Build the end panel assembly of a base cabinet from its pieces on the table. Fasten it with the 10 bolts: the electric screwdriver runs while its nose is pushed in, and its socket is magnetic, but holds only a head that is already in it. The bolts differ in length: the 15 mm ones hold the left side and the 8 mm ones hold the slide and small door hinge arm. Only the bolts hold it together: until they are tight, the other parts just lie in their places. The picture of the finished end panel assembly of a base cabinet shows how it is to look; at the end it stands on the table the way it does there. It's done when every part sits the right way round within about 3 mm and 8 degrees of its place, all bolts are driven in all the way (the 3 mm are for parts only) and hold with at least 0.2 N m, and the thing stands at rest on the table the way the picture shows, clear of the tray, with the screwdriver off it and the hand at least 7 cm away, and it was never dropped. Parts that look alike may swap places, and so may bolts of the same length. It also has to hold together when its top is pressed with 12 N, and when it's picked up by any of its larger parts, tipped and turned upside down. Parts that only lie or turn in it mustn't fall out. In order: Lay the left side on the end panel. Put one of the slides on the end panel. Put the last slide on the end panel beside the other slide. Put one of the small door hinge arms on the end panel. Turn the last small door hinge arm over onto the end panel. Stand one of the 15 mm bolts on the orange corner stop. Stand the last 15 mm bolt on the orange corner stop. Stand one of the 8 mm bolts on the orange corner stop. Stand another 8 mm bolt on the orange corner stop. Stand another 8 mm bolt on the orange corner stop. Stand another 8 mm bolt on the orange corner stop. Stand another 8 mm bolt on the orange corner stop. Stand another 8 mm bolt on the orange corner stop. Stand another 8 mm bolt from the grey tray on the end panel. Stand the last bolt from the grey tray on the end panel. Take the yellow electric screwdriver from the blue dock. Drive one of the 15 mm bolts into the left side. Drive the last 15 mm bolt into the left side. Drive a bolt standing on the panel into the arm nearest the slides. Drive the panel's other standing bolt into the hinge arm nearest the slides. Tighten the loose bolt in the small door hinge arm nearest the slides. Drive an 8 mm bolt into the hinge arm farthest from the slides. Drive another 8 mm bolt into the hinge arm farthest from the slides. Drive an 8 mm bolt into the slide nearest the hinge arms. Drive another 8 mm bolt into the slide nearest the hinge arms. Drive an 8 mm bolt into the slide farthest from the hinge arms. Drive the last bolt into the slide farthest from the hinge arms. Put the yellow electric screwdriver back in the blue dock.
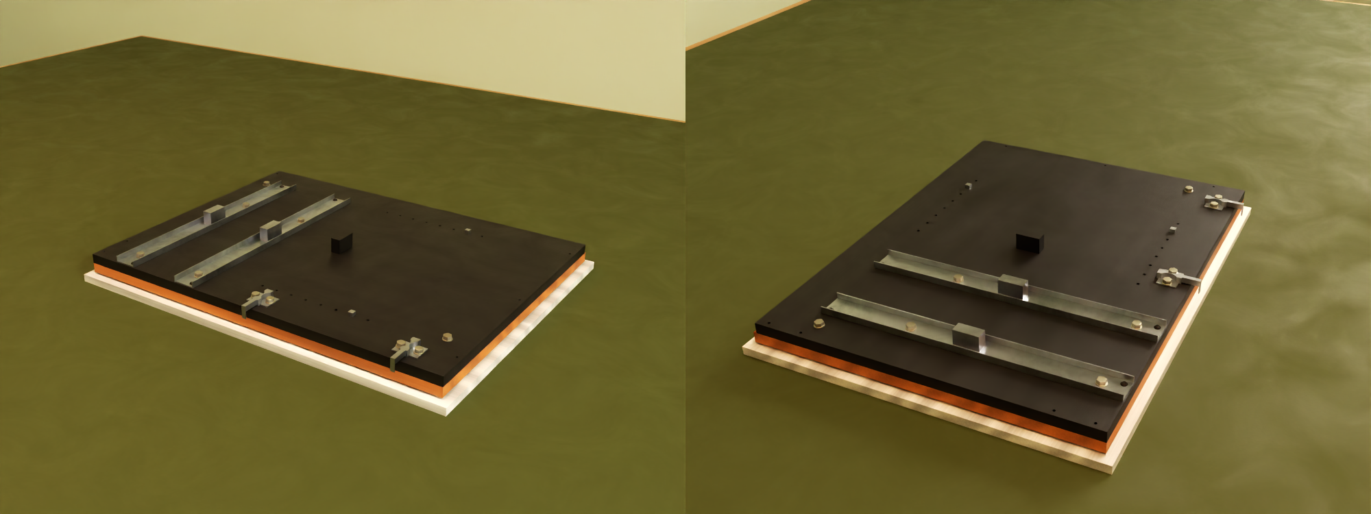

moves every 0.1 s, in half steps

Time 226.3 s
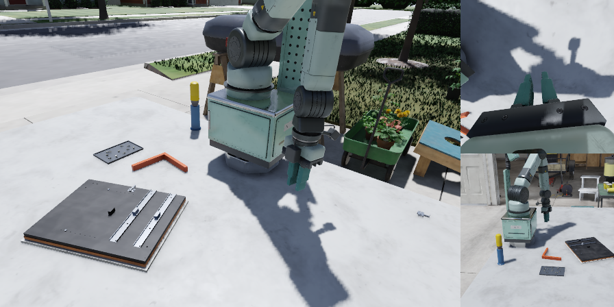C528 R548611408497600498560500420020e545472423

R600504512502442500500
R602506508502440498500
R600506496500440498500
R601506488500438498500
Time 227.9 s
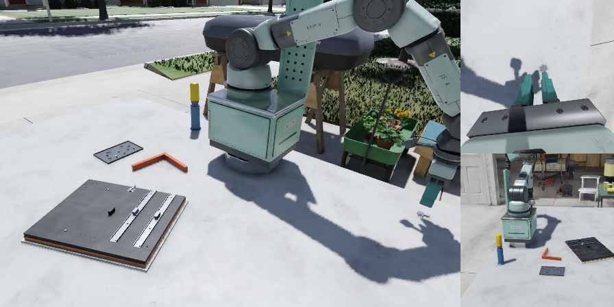C528 R635619402499600500562501579020e581502427

R544530494500474498500
R524530499500486498500
R508530500
R502528502
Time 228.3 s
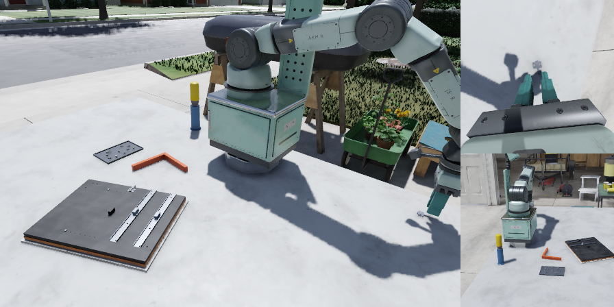C528 R639625401499600500554500584020e584511426

R500520500
R500514500
hold
hold
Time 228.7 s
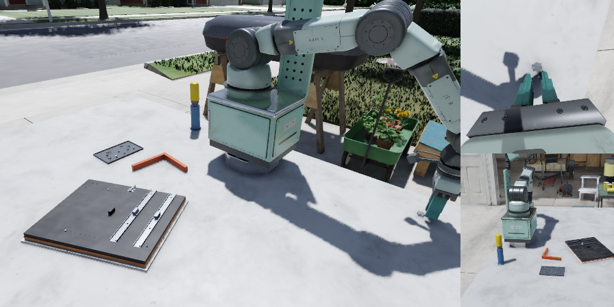C528 R639628401499600500554500584020e585513426

hold
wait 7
R502502500500500500495
R502504502
R504506502
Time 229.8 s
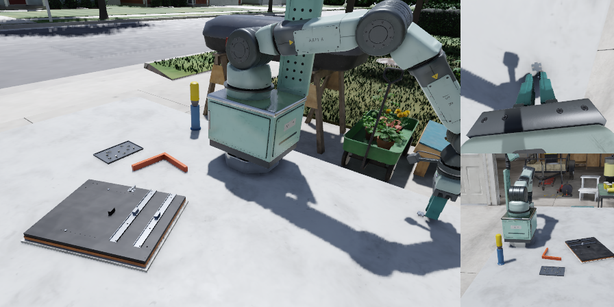C528 R639628402500600500554500584015e585514426

R504508500500502500500
R504508500
R504508500
R502508500
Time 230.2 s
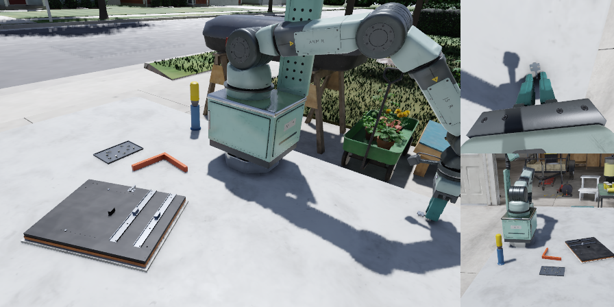C528 R640629402499600500555500583015e586515426

R502506500500502500500
hold
R500502500
R498502500500500500485
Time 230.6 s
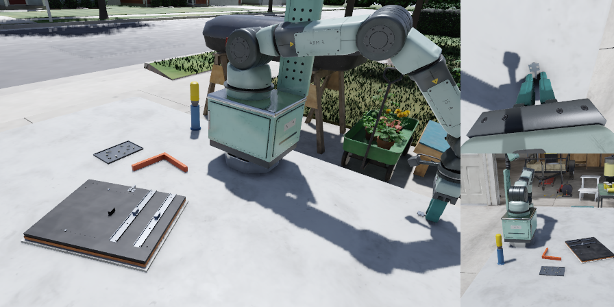C528 R641630402499600500556500583015e586516426

hold
R500500500
hold
hold
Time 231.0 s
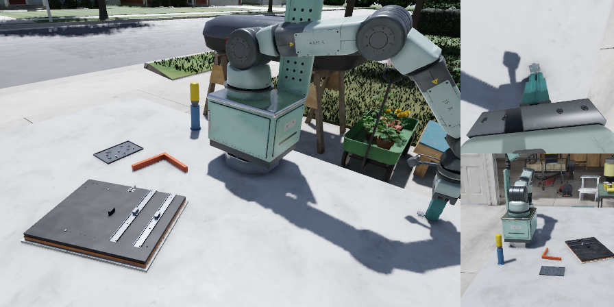C528 R640631402499600500556500583002e586516426

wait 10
R500498500
R502490500
R502478500
R496466502
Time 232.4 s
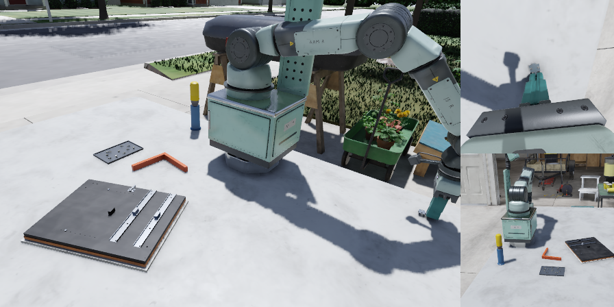C528 R641628402499600500556500583002e586515426

R484460501
R464460502
R442462501
R420470500500502502500
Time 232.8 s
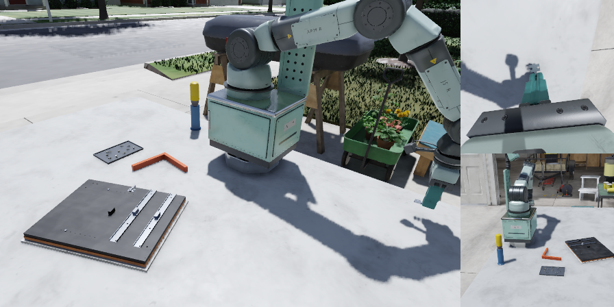C528 R633620402500600500556500583002e581503426

R406482500
R396488501502502500500
R396492501502502500500
R394492499500504502500
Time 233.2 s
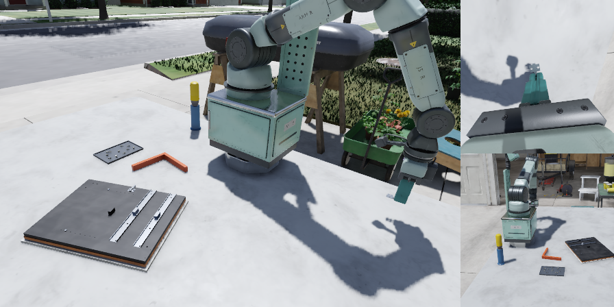C528 R612617402500600500557500582002e571491423

R394492497
R398492498
R398492498500502500500
R402494500500504500500
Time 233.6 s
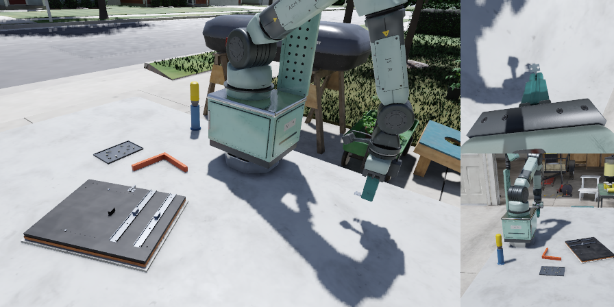C528 R589615402499600500559500581002e560483422

R404496500
R400492492
R397488483502502502500
R399490478502504502500
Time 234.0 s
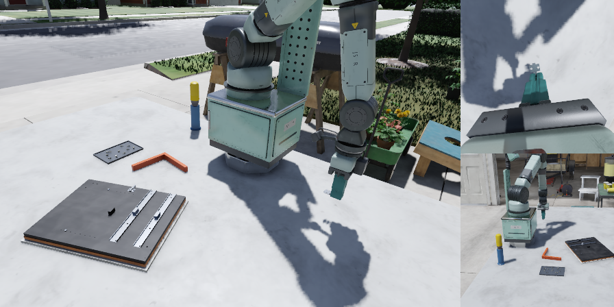C528 R568613401499600501560500580002e548477419

R397494471
R399496468500502500500
R401496466500502500500
R403498468
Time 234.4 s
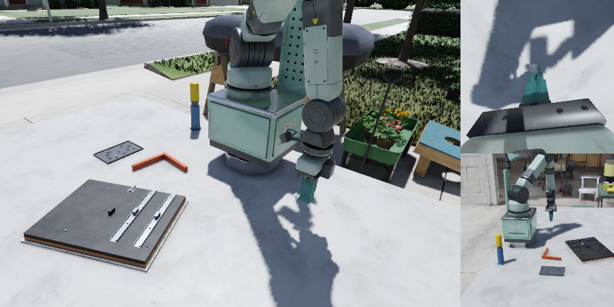C528 R549612395499600501561500579002e531476414

R405500474500502500500
R403500482498504500500
R398500488
R398502490500502502500
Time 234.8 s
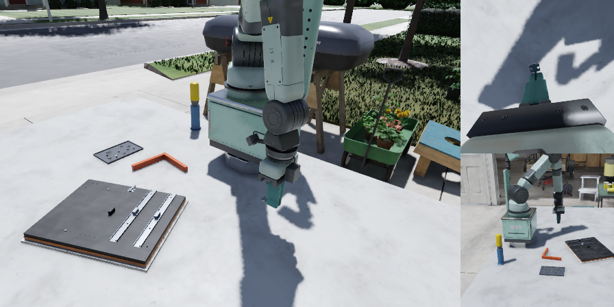C528 R528612390500600500563500578002e515476413

R396506493
R400506500500502500500
R398506506500504500500
R395506513
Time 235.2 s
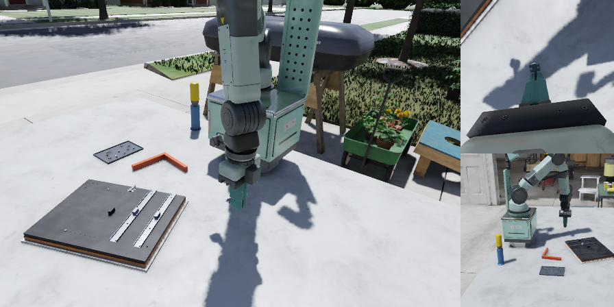C528 R503613389500600501564500576002e497477414

R395506519
R401506524500502500500
R403506528500504502500
R403506532
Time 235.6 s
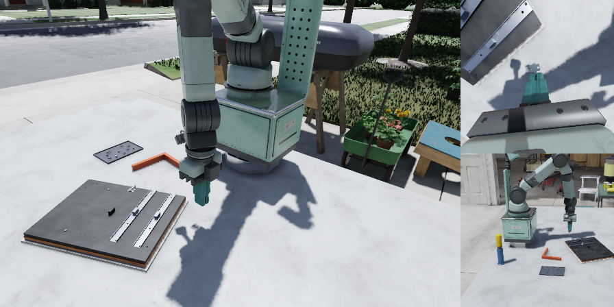C528 R481614395499600501566500575002e481478420

R404504534500502500500
R404506536500502500500
R402506534500502500500
R405506528500502500500
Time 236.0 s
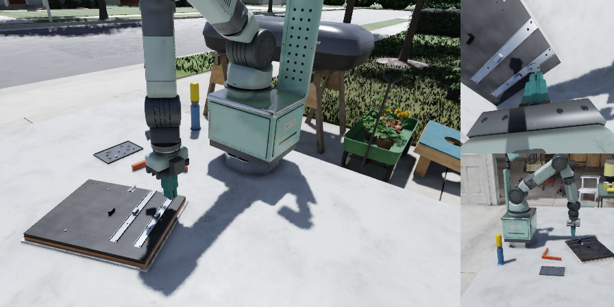C528 R460616402500600501567500574002e465480430

R403506522500504500500
R399508512
R396508503500502502500
R402510500500502502500
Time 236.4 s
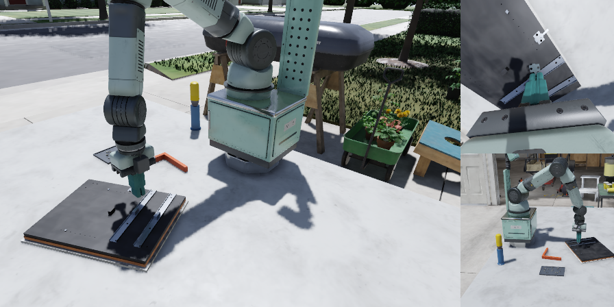C528 R438617405500600501568500573002e450486441

R410514498
R426518497500502500500
R444520498
R466518501
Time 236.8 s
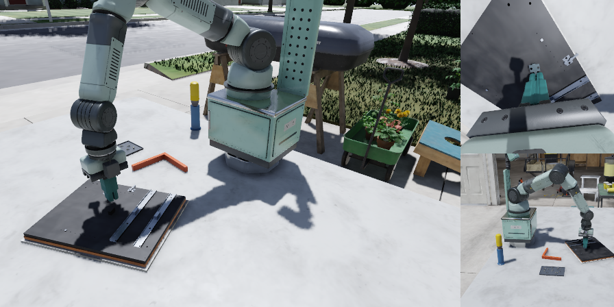C528 R423620404500600501569499572002e442495446

R482514501498502502500
R492512502
R498508502
hold
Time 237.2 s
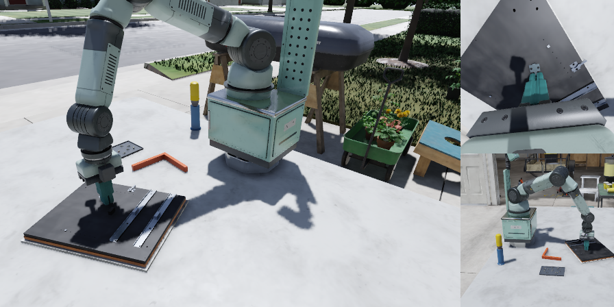C528 R420624405499600500570501572002e441497446

hold
hold
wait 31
R500502500500500498500
R498504502502500498500
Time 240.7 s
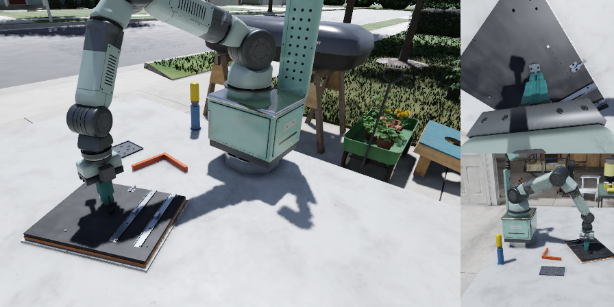C528 R420624405500600500570500572002e440498446

R498504502
R500504500
R500504500
R500504500
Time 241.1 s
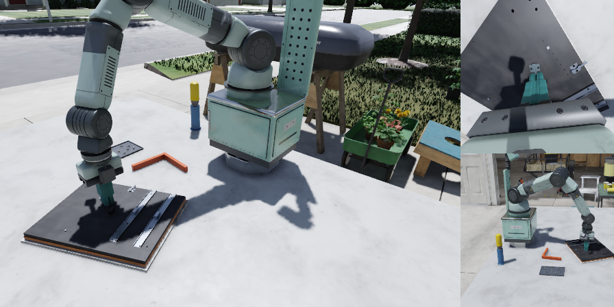C528 R419625405500600501570499572002e440499446

hold
R500500500
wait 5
R500500500500500500514
R500500500500500500513
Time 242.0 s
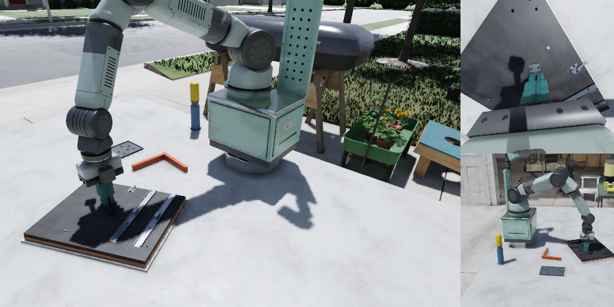C528 R419625405500600501570499572012e440499446

hold
hold
hold
hold
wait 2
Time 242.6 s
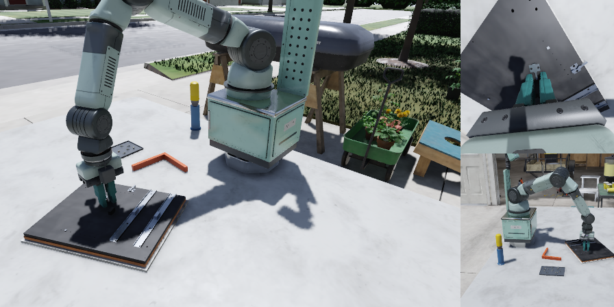C528 R419625405500600501570499572015e440499446

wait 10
R500500502504500502500
R498500502508500508500
R496498504515500517500
R494496508525500525500
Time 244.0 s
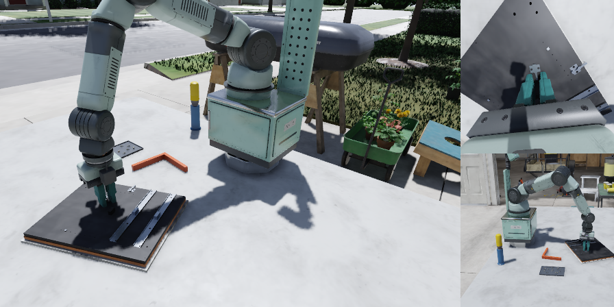C528 R419625406494600507570499572015e444497440

R489496512533500533500
R487494511536500538500
R490490510536500540500
R492488508536500538500
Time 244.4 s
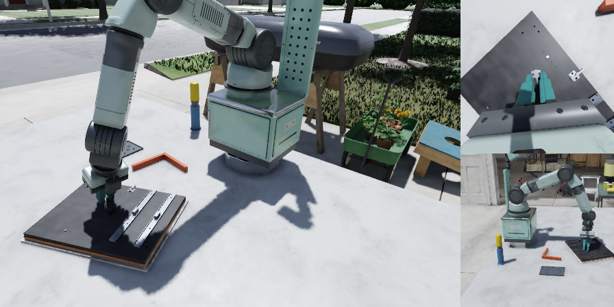C528 R417623408472592528570499571015e461499419

R496490504529500531500
R498494502521500521500
R498498500511500513500
hold
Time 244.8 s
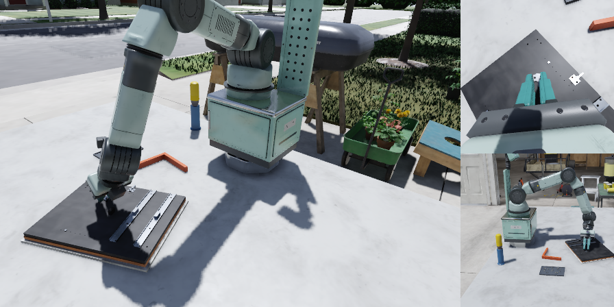C528 R416621409454577545570500572015e470504409

R502500500502500502500
R500500500
hold
hold
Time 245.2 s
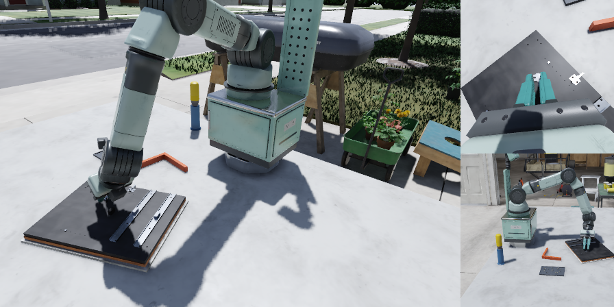C528 R416622409453576545570500572015e471505408

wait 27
R502502500
hold
R502502500
R500504500
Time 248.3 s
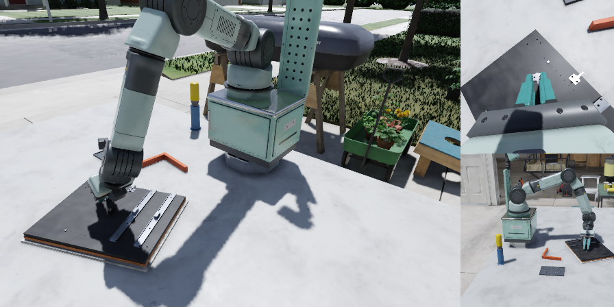C528 R416622409453576545570500572015e471505408

hold
R500502500500502498485
hold
R500500500500500500500
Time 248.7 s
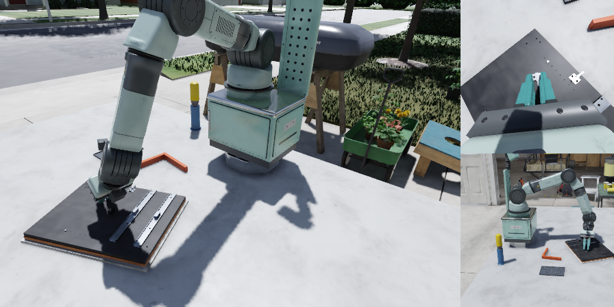C528 R416622409455576546570500571015e470505409

hold
hold
hold
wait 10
R500496500
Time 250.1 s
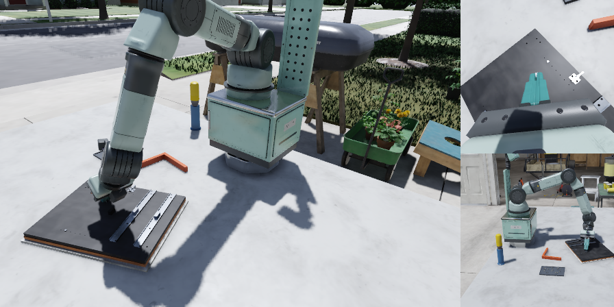C528 R416622409454576546570500571002e470505408

R500490500498500500500
R500482500494502496500
R500478500490504492500
R500480500481508487500
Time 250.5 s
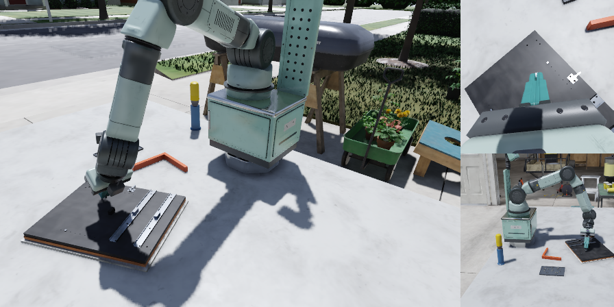C528 R416619408458581542572501570002e469501411

R498480502471514483500
R498486502459516482500
R498492504451514486500
R498496506444512498500
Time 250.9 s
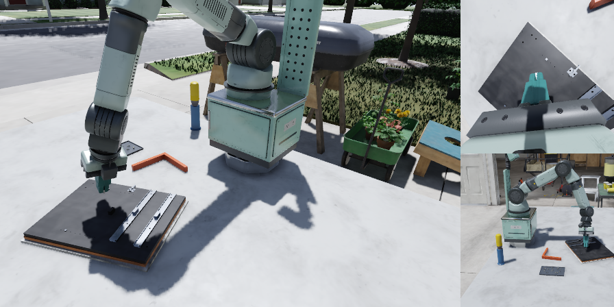C528 R415616409471594517579514559002e461490424

R500500504444512508500
R502500504446512510500e573498441
R500498502448514508500e563518439
R496496500446516500500
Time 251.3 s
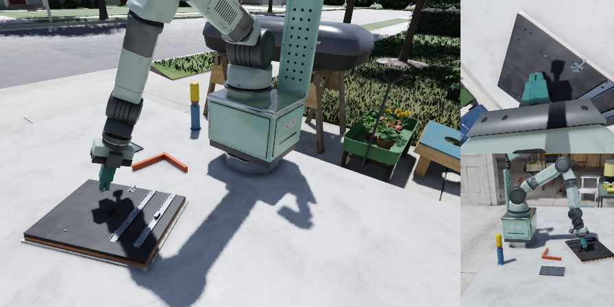C528 R416616410465592483583539540002e472488417

R494498502442518489500
R498498502445518478500
R500498500449516468500
R498498500454514462500
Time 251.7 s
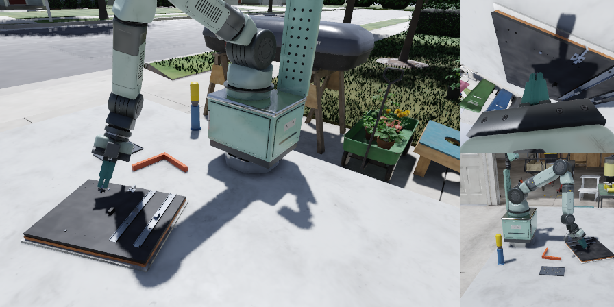C528 R415616411477584452594533512002e457489429

R500498500456512460500e418518592
R500500500460508460500
R500504502464504462500
R500506502469500473500
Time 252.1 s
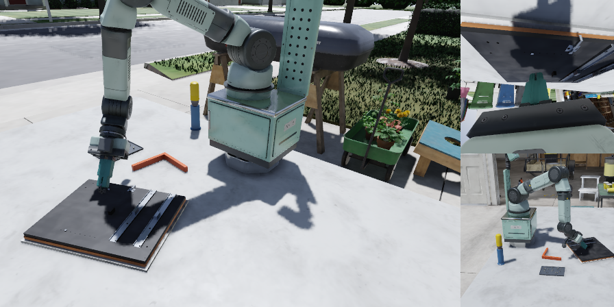C528 R415616411493573433599510501002e442495447

R500510504475500481500
R500514502485500487500
R500514500490500494500
R500512498
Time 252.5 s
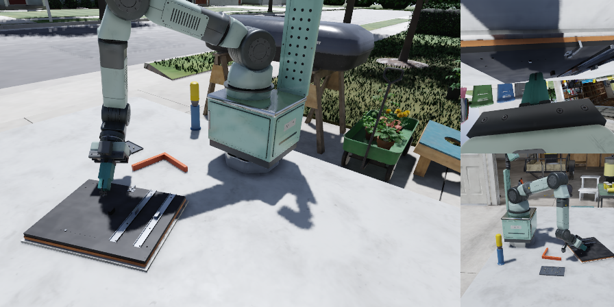C528 R416619411500564423600500500002e436502453

R498508500
hold
hold
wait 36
R498504500502498500500
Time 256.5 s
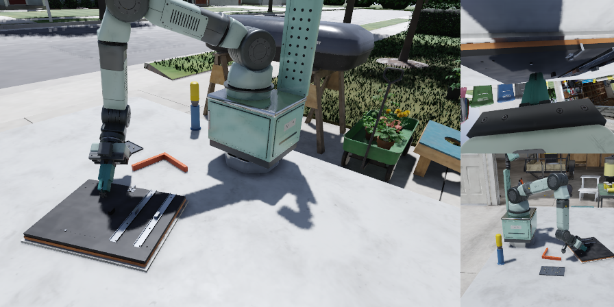C528 R415620411500564423600500500002e435503453

R498506498
R498506498
R500504500
R500504500
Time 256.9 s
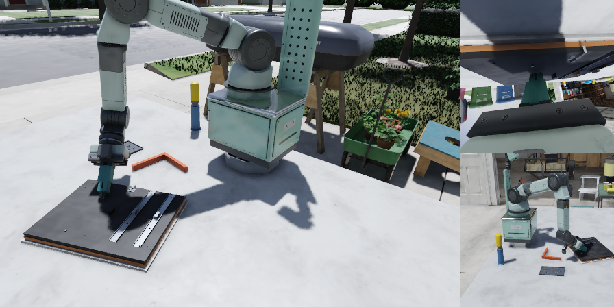C528 R415621411501564423600500501002e435504452

R500504500
R500502500500498500500
R500500500500500500500
hold
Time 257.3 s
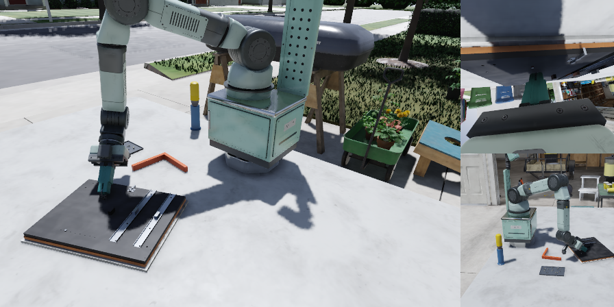C528 R415621411501564423600500502002e435505452

hold
hold
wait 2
R500500500500500500515
R500500500500500500513
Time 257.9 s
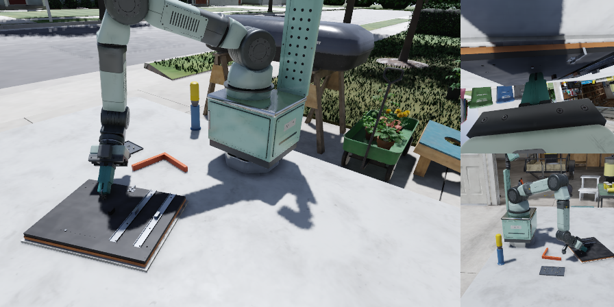C528 R415621411501564423600500501010e435505452

hold
hold
hold
hold
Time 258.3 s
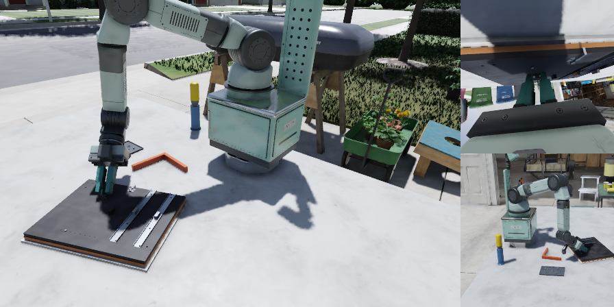C528 R415621411501564423600500501015e435505452

hold
hold
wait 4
R500500500508500500500
R502498502520500501500
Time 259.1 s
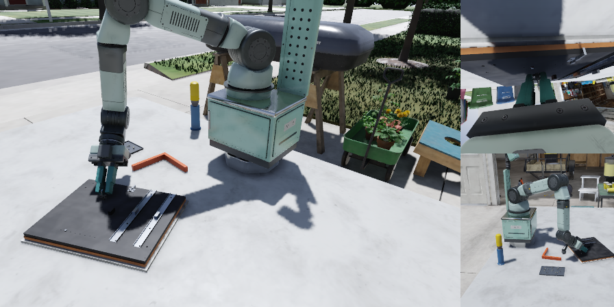C528 R415621411501565424600500501015e435504452

R502496502536500500500
R502496504548500500500
R502496504556500500500
R500494504562500501500
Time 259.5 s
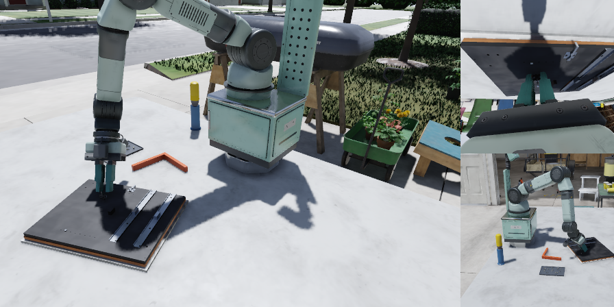C528 R415621412501586450600499501015e446494440

R498494502566500501500e595490386
R496494502566500503500
R498492500566500503500
R498492500566502501500
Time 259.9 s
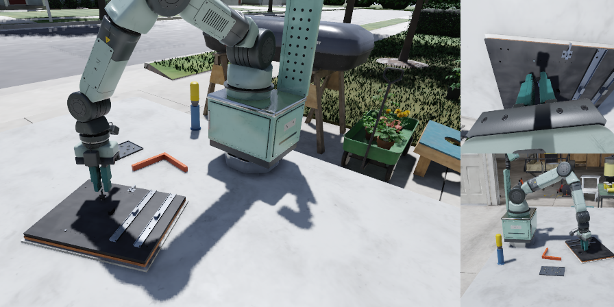C528 R415619412500600495600500501015e467497415

R500492500566502501500
R500494500566500503500
R500494502566500503500
R500496502566500501500e540634462
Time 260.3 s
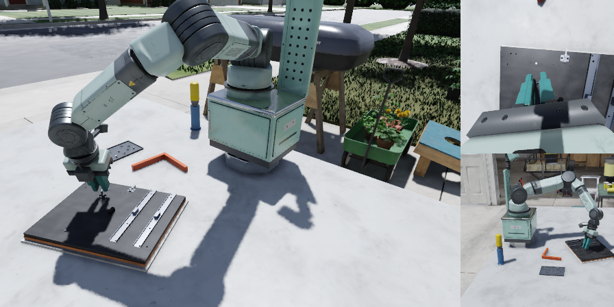C528 R414617412499591541600501501015e483519398

R500496500564500501500e525646477
R502498498560500501500e508638496
R504500498546500500500e494606508
R504500500530500499500
